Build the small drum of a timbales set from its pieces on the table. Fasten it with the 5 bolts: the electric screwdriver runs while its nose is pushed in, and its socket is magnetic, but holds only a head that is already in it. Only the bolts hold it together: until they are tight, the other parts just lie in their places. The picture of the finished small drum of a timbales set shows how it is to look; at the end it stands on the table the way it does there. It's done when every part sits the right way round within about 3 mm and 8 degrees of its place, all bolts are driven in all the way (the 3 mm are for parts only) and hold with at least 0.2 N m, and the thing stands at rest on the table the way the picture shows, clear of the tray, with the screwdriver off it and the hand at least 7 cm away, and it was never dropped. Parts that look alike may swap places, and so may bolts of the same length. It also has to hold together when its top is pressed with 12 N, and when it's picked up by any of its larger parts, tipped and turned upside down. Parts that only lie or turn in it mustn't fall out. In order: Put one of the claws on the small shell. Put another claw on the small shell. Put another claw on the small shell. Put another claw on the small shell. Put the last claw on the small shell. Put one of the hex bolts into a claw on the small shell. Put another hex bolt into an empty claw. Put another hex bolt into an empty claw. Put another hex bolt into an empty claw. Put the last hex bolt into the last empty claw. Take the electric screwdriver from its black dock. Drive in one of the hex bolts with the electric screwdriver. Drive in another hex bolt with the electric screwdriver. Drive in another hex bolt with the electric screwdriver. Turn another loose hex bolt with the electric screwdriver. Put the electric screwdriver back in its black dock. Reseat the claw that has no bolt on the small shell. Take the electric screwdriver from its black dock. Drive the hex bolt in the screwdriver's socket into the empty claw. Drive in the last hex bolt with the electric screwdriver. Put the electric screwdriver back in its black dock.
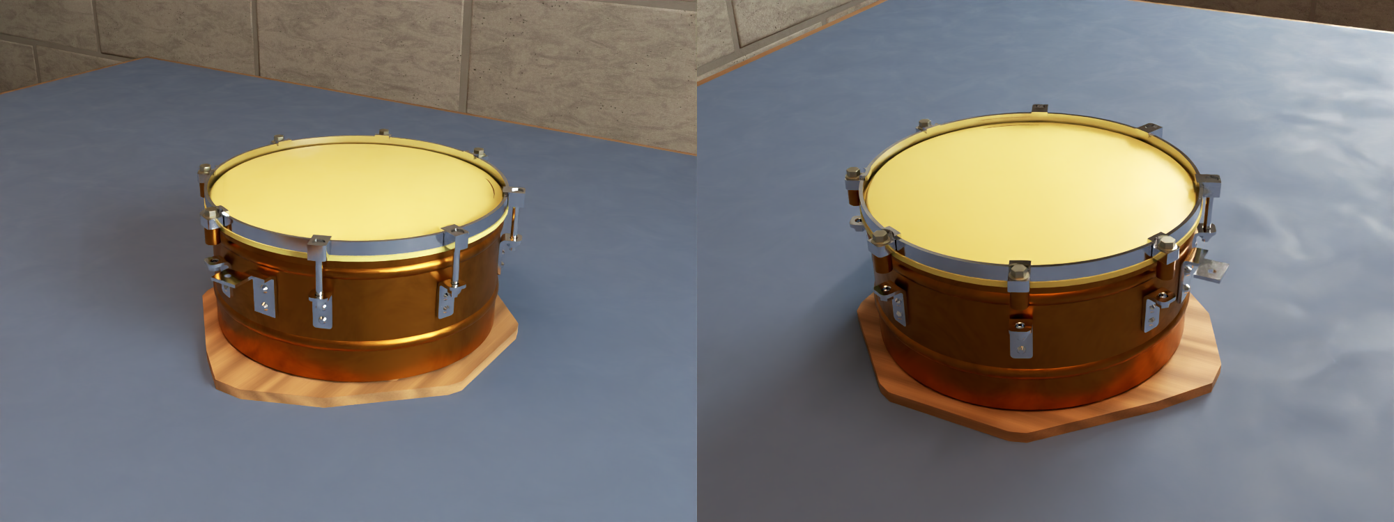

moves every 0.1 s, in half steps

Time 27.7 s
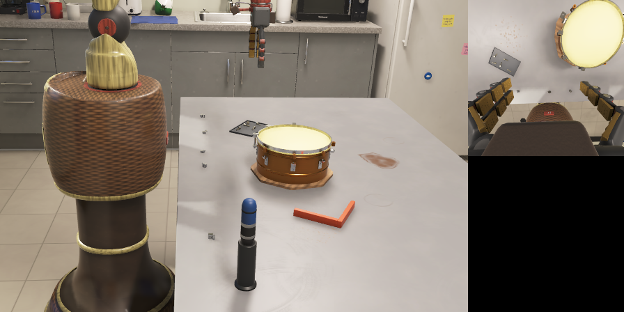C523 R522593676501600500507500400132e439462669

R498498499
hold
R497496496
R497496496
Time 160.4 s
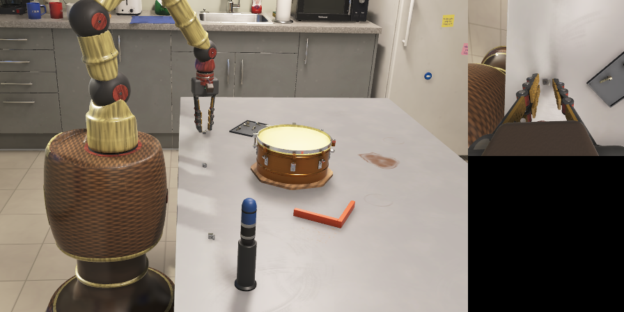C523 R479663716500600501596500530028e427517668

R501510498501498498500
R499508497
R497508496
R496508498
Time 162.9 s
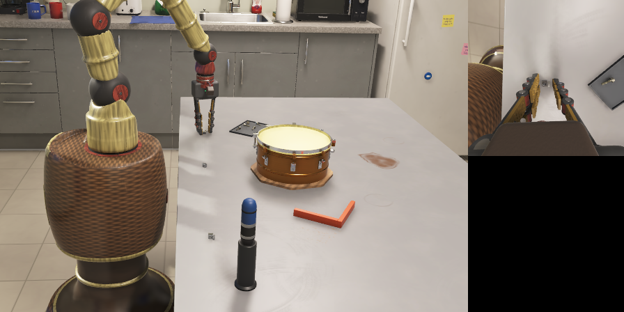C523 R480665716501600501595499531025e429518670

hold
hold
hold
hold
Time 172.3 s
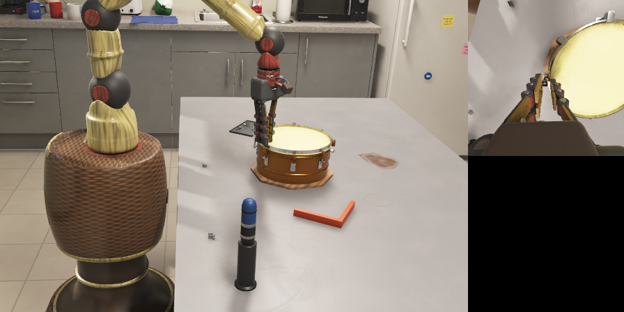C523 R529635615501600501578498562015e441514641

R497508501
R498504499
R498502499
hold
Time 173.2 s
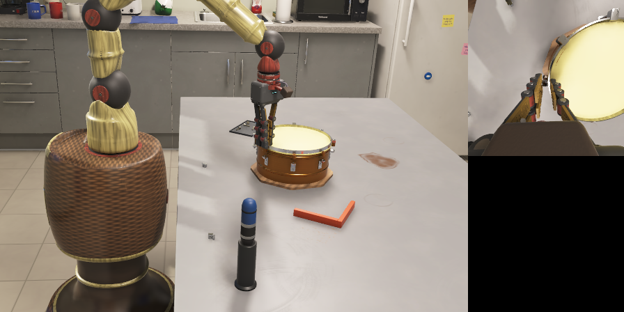C523 R529637616501600501578498562015e442514641

hold
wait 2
R499496502
hold
R499498502
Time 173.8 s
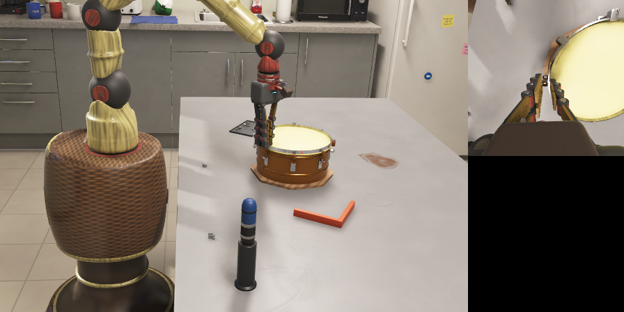C523 R529637616502600501578498562015e442514641

R499500502
R499504502
R497504501
hold
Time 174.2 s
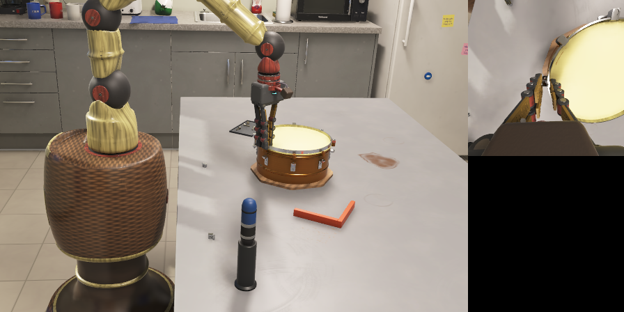C523 R530638616502600500578498562015e442514641

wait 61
R497500501500500500515
R497500501500500500509
hold
hold
hold
hold
hold
hold
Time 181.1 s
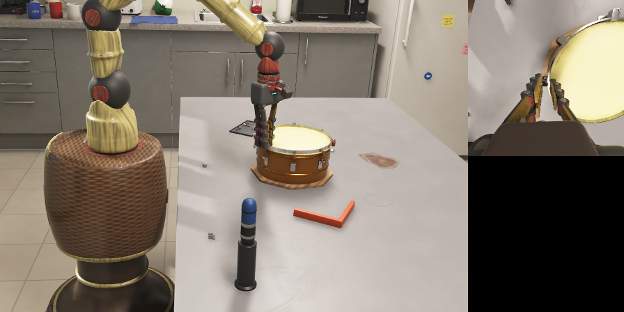C523 R529638616502600500578498562019e442514641

hold
hold
R497492501499500502507
R496476500500502500500
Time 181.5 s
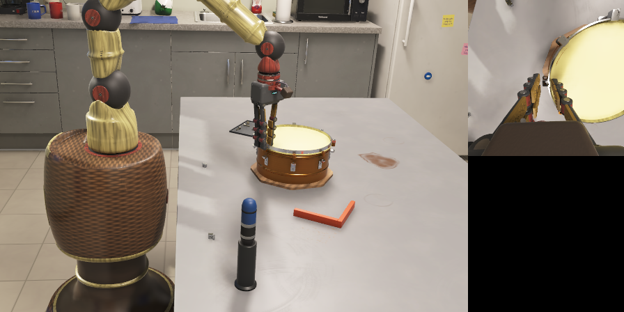C523 R529637616501600500578499562025e442514641

R487458504503508499500
R463446515507522499500
R444452523509536500500
R430474528511546501500
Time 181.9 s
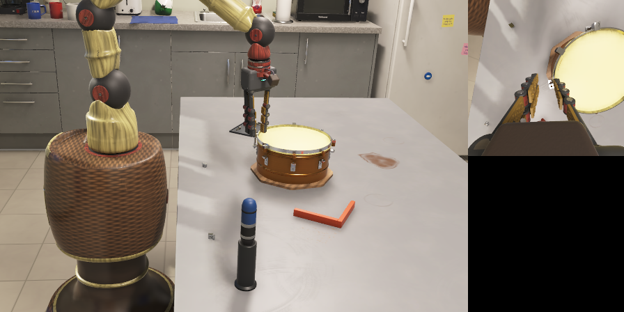C523 R521628619503600505589495545031e432511643

R427500530511550501500
R428522531511548501500
R428534531513546502500
R427542528510546503500
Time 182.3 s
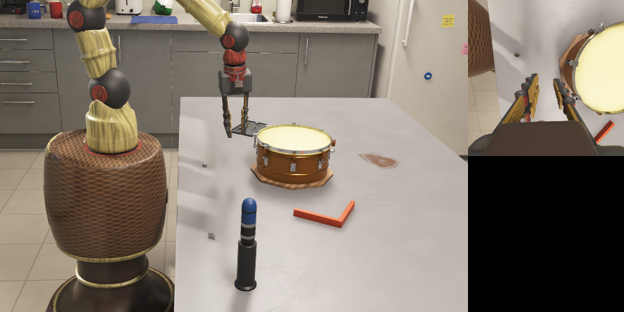C523 R505633625506599512599493510031e419509647

R427546528509546504500
R428550527509544504500
R432554524507542504500
R436558524507538504500
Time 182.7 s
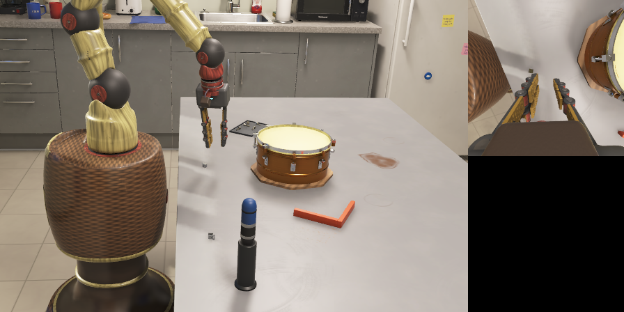C523 R490645631508598516597496477031e411510649

R445558524507534504500
R459554520504528504500
R470546514503520504500
R483536507
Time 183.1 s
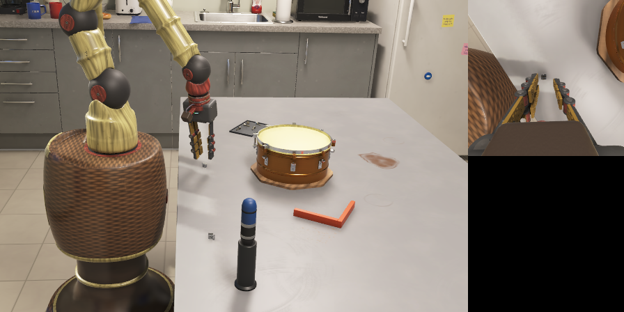C523 R482657635508598518591499459031e411512649

R492526503500502500500
R496510500
hold
hold
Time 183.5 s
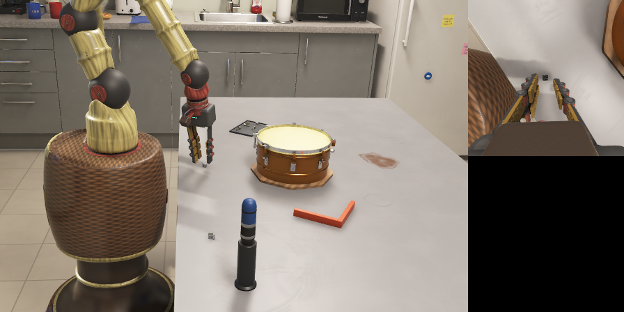C523 R481660635508598517591499459031e413512648

hold
R500498500
hold
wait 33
R498500499500500500493
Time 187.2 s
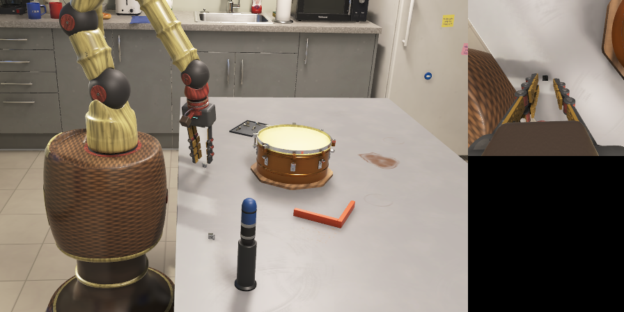C523 R481660635508598517591499459031e413512648

R497504501
R496508503
R496510503501502498500
R496510503
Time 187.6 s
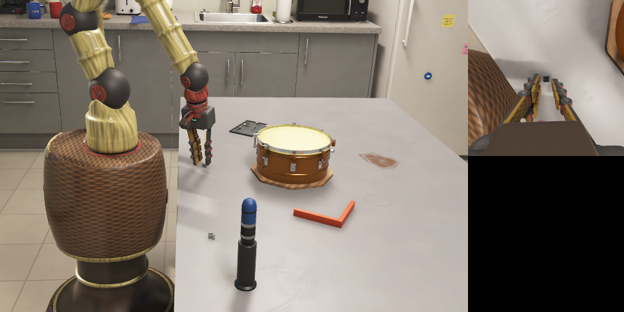C523 R481662636509598518591499459025e414513648

R497510501
R500510500e505508498
R500510500
R498510499
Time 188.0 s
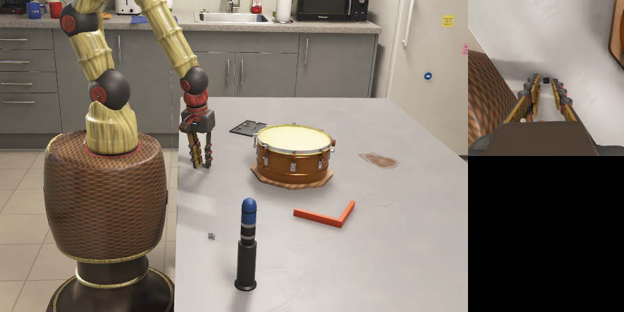C523 R481665636509598518591499459024e416515648

R498508499
R498506499
R498498499
hold
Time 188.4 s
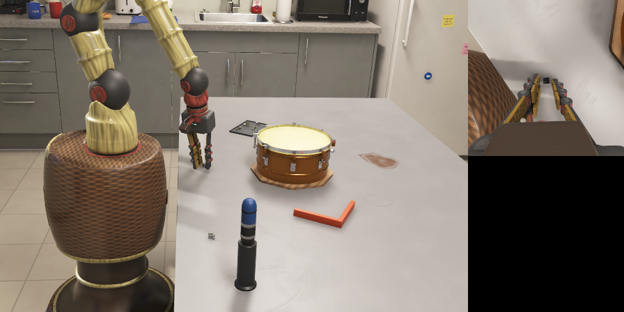C523 R481665636509598517591499459024e417515647

hold
hold
hold
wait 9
R499496497500498500476
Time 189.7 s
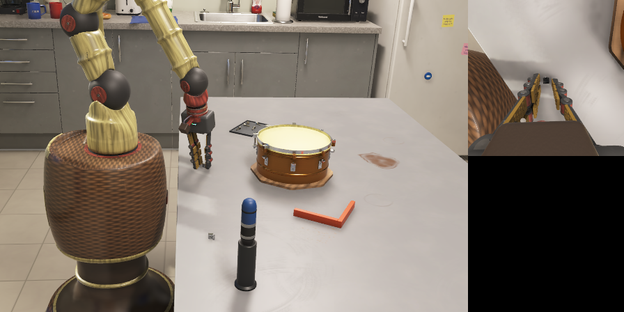C523 R481665636509598518591499459024e416515647

hold
hold
hold
hold
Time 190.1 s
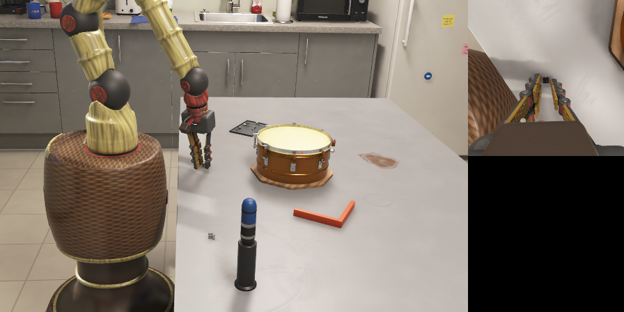C523 R481665635509598518591499459015e416515647

hold
hold
hold
hold
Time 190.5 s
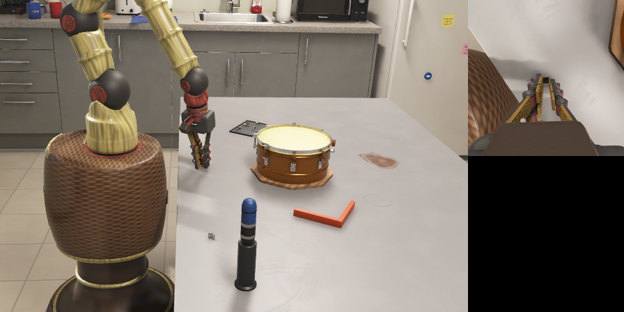C523 R481665635509598518591499459012e416515647

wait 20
R500490500500502500500
R500472500500506500500
R505452498502518501500
R516436495505534503500
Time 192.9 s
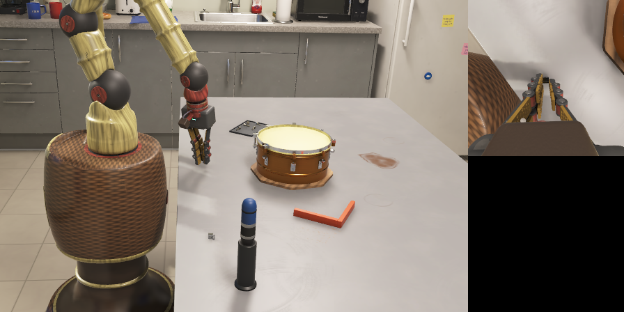C523 R482660635510598517589499454012e412513649

R529430492509550504500
R538434492513560505500
R542440492513566505500
R543444490515568505500
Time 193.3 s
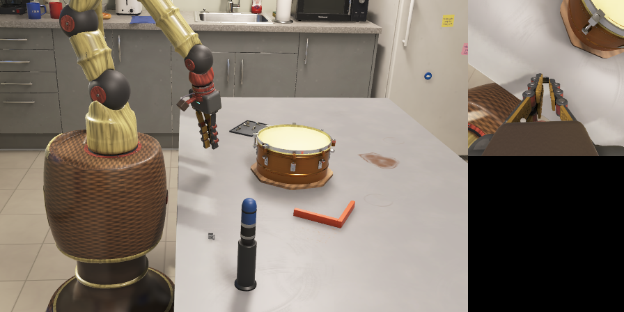C523 R489646634515597520561507421012e407510651

R545448491517568506500
R549454491517570506500
R551460492517570506500
R554464491519570507500
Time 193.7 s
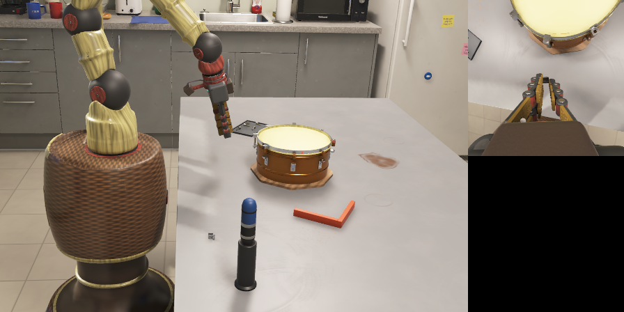C523 R499636633521595523514520403012e409508650

R552468490521570506500
R552472490523572507500
R552476490525572508500
R554478491525570508500
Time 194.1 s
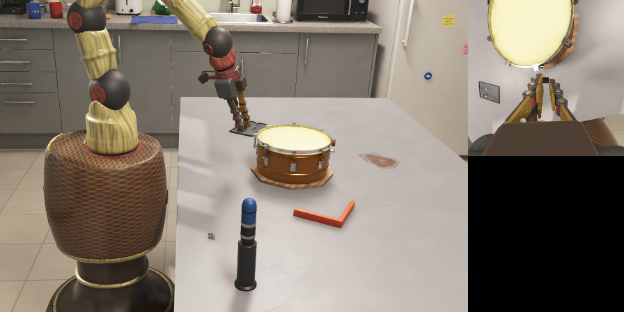C523 R511631631528593526461535415012e414507648

R555478489525570508500
R555478489528570507500
R554480491529570508500
R554480491531568509500
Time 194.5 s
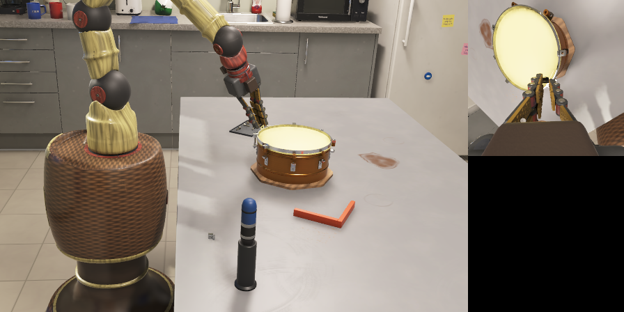C523 R523627630535589528423545455012e420507645

R554484491531568509500
R553490493533568510500
R552494495535566511500
R552494490536566509500
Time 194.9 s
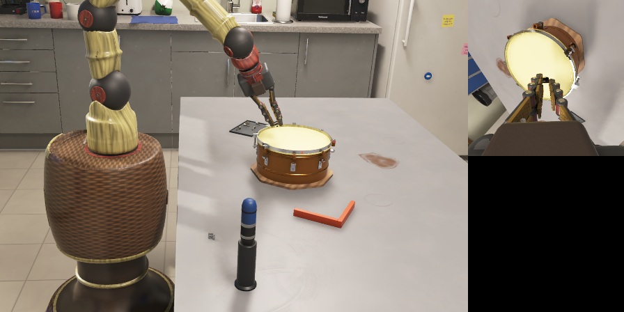C523 R536624629542585530410542509012e428508642

R555496489536566509500
R555500489538564510500
R556506490540564509500
R552510490542562510500
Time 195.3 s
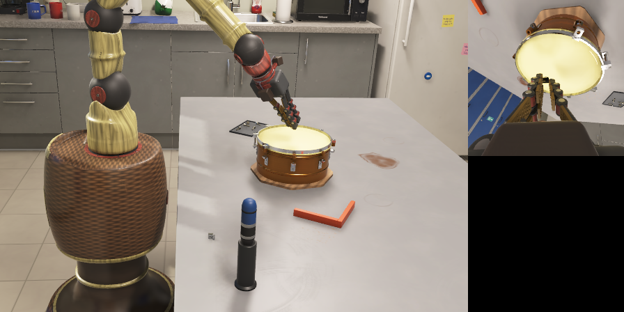C523 R549625626551580532424524561012e436510638

R544516493540558509500
R537518494534548508500
R527520496524534505500
R517524497511518501500
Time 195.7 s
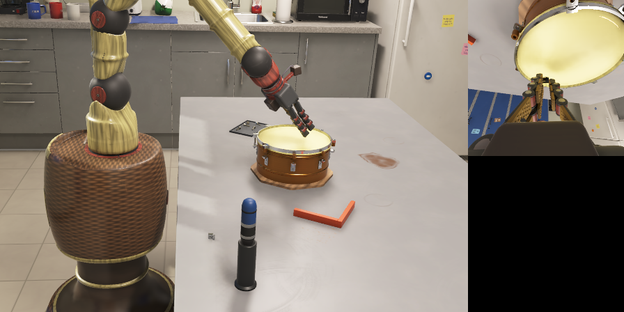C523 R558629625556576533450500586012e444512635

R507520499
R500508500500500500500
hold
hold
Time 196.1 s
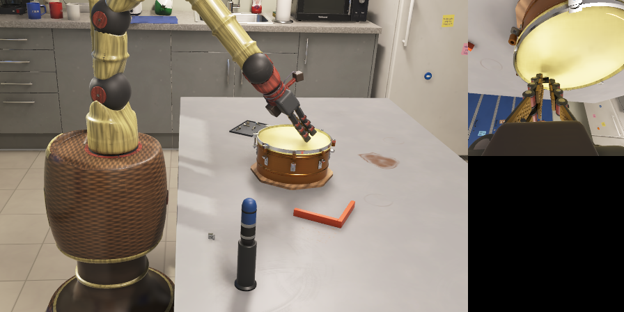C523 R559632624557576532452499588012e446514634

hold
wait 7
R499498502
R500502500
R500504500
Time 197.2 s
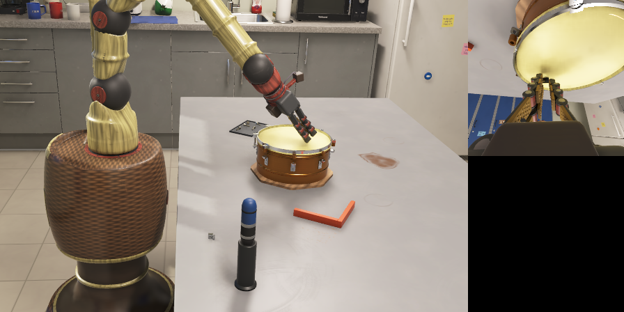C523 R559633624557576532452499588012e446514634

R500504500
R499504502
R496506503
R497506501
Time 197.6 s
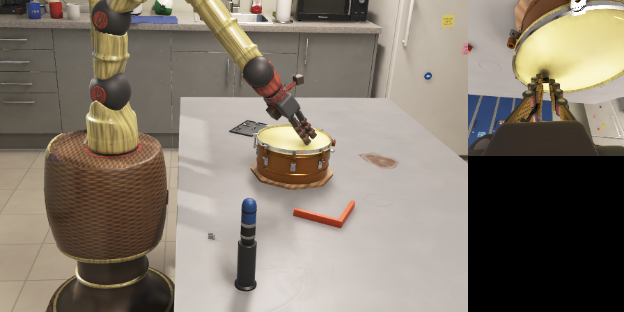C523 R559635624557576532452499588012e447515633

R497506501499500497515
R497496501500500500506
hold
hold
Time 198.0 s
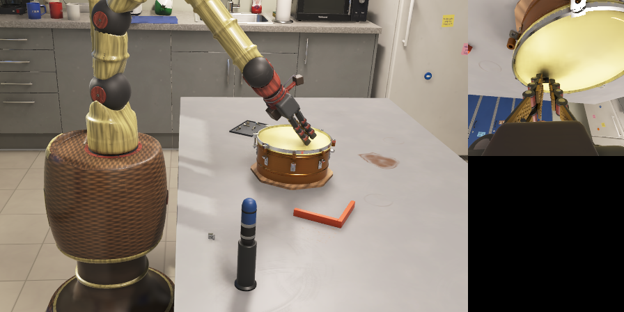C523 R559635624557576532452499588012e447515633

hold
hold
hold
R499496502500500500514
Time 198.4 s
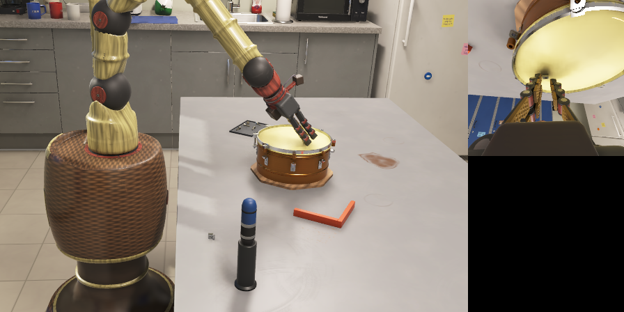C523 R559635624557576532452499588018e447515633

R500490500
R500482500
R497476501
R497476501
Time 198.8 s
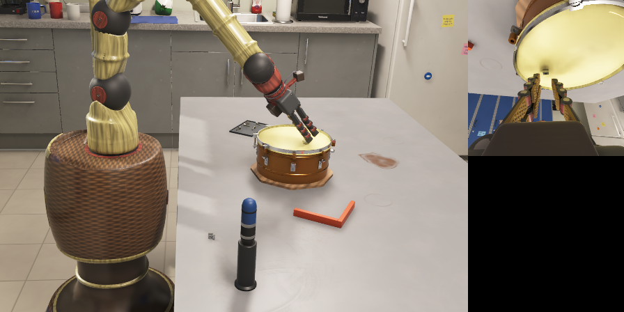C523 R559632624557576532452499588028e446514634

R497478501
R497480501
R497486501
hold
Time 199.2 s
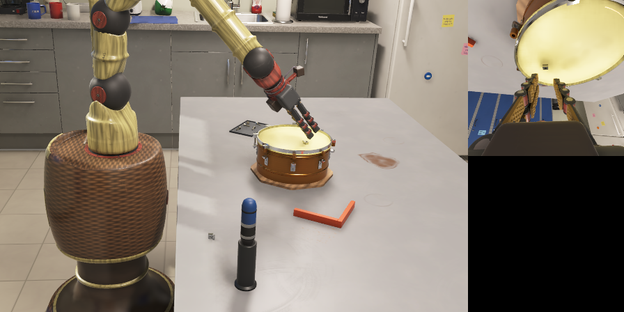C523 R559629624557576532452499588032e444513635

hold
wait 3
R499496502496494500500
R498496504491480500500
R498496504482462500500
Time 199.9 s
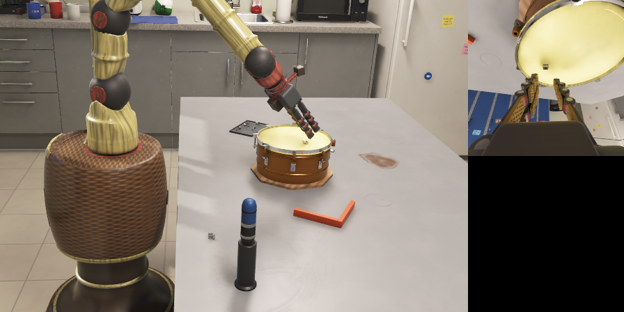C523 R559629625555577533446502584032e445513634

R498494504472444502500
R498490504467432504500
R498494504463424506500
R499494502461422507500
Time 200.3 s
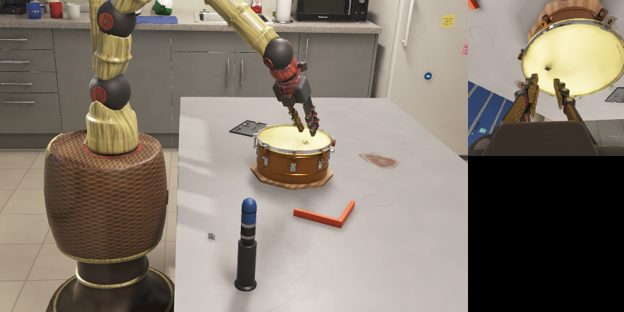C523 R559628625536586536413516547032e452515633

R499496502461424507500
R497498501460426509500
R497500501458426512500
R499502502458432512500
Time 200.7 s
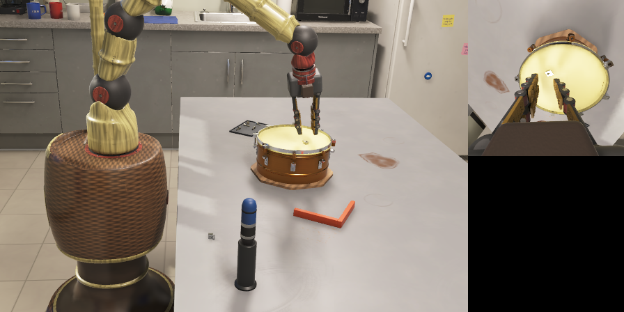C523 R559629625512597521402515488032e460517636

R501508503462444512500
R500510500470456510500
R498512499481472506500
R497508501489486504500
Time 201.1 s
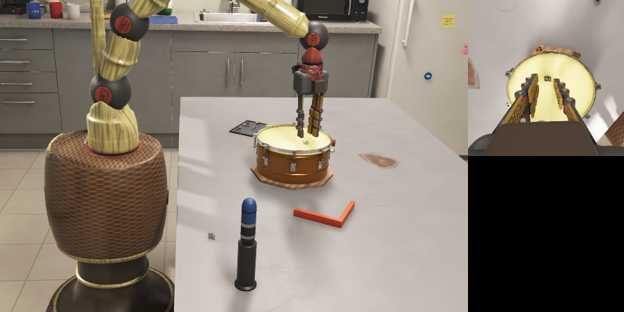C523 R559632625501600502411502454032e465519640

R497502501495494502500
hold
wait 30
R498496499500500500496
R498500499
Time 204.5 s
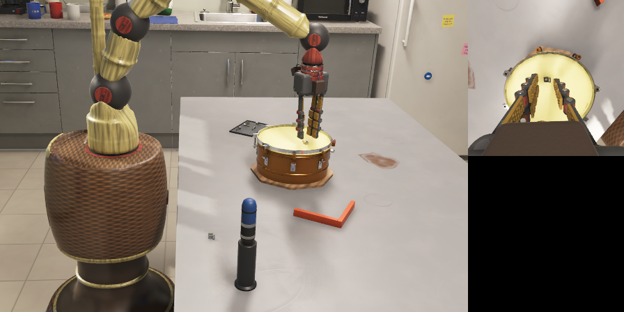C523 R559632625500600499412500452032e465520641

R496506498
R496510498500502500507
R497508496
R496506496
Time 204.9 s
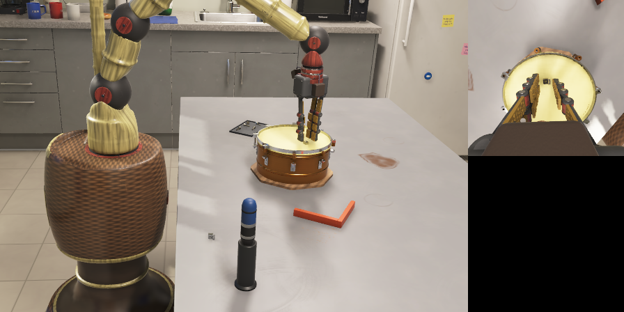C523 R559634625500600499412500453028e466520640

R495506497501502498500
R496508500
R496508500
R497510501
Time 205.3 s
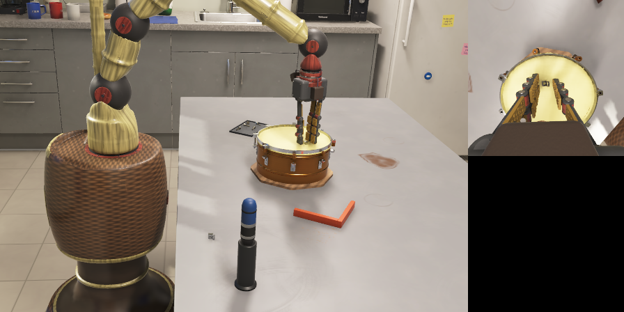C523 R558637624501600500412501453028e466520640

R497510501
R496506503
R497498501
hold
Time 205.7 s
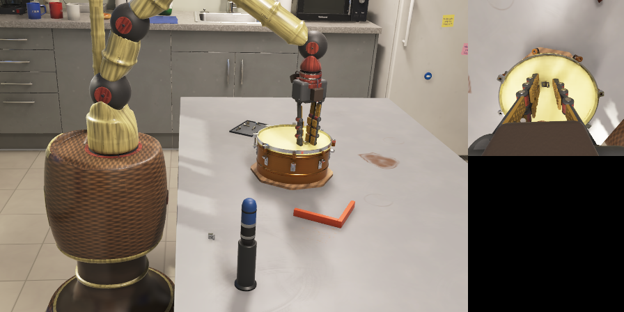C523 R558637624501600500412500453028e467521640

hold
hold
hold
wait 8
R499496502500494500500
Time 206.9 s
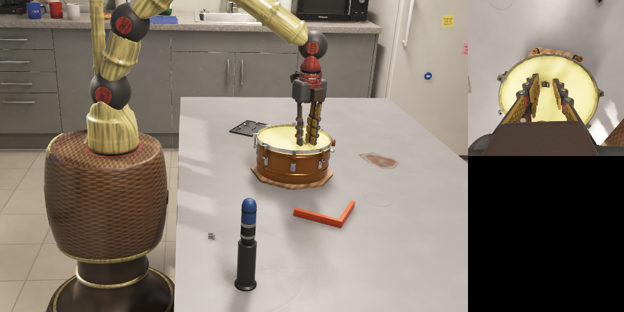C523 R558637624501600500412500453028e467521640

R501494503500490500472
R500494500500492500500
R498494499
hold
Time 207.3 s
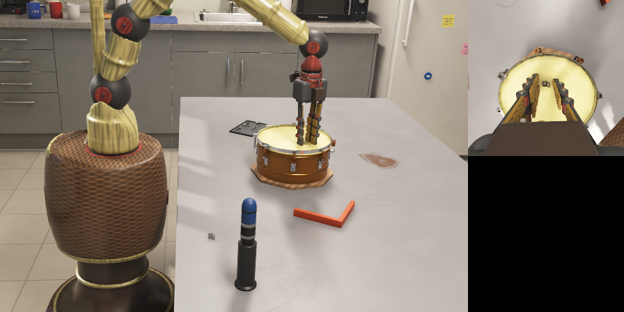C523 R558637624500600500414500449027e467521640

hold
hold
hold
hold
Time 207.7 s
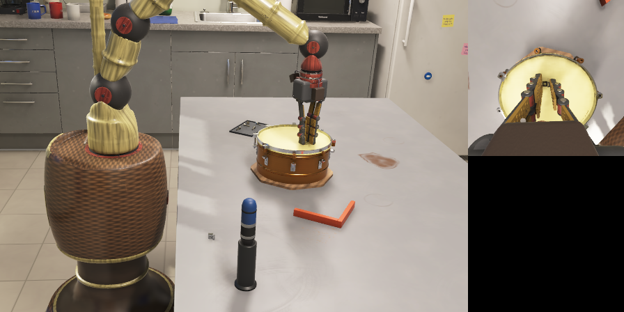C523 R558637624500600500414500449015e467521640

hold
hold
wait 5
R500490500500504500500
R500480500500512500500
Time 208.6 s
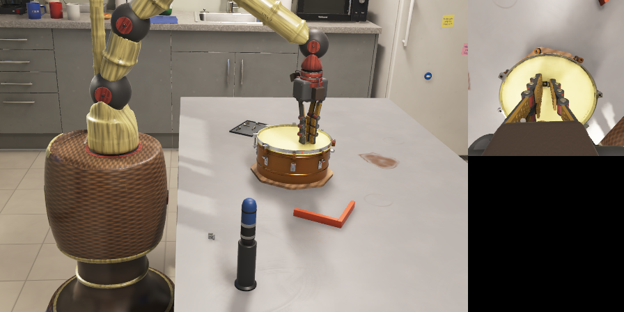C523 R559636624500600500413500451015e467521640

R503474495500528500500
R510472489500550500500
R515472483500566500500
R518474478500572500500
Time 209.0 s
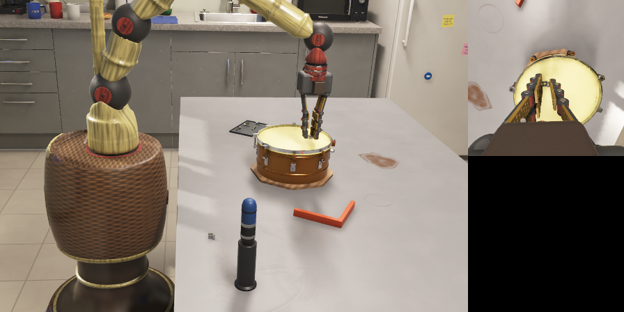C523 R562631622500600500401500488015e467521639

R516478477500576500500
R518482478498578499500
R520484479498576499500
R522488478500574500500
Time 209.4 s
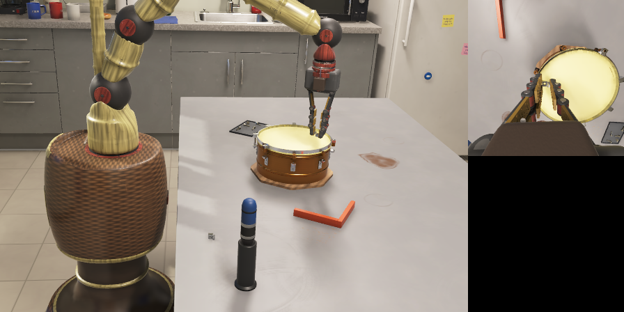C523 R567627617500600500410499544015e470522637

R519496480500568500500
R514502485498560499500
R507506490498544499500
R504510493499528497500
